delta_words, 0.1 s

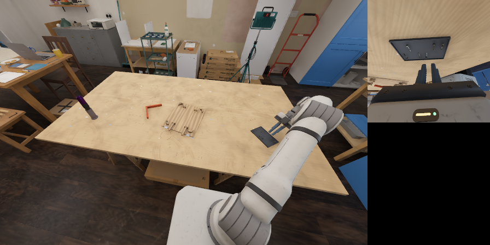R 552 610 467, -57 79 -25, 43 2 -90, 12. Base. Head 10 48. Camera 675, 0 74 67, 100 0 0

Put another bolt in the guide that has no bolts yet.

R right 25 down 12 near 5 tipnear 2 cw 1 tipleft 1 B500500500
